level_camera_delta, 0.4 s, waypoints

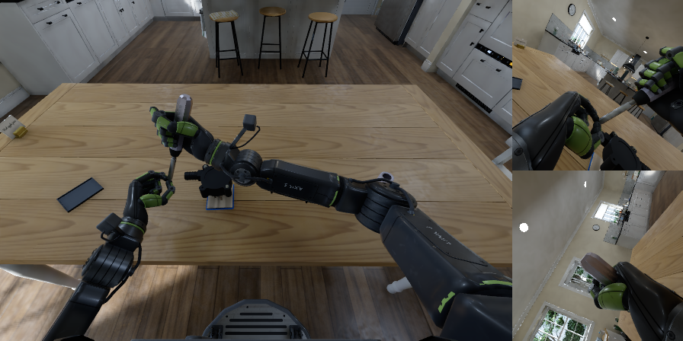R -218 251 333, -84 -42 -34, -37 1 93, 0, tips 34 65 102, 20 40 66, 5 39 66, -9 34 62, -22 33 59. L -217 428 327, 65 25 72, 70 16 -69, 0, tips 17 -41 105, 19 -55 107, 7 -45 63, -11 -43 56, -22 -42 51. Base. Head 0 50. Camera 581, 0 77 64, 100 0 0

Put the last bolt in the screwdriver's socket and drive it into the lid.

R501503499500500500500t499502498i500504489m501506489r498510493l500508492 L502497500500501500500t503483488i504518487r501500500l501500501 B500500500
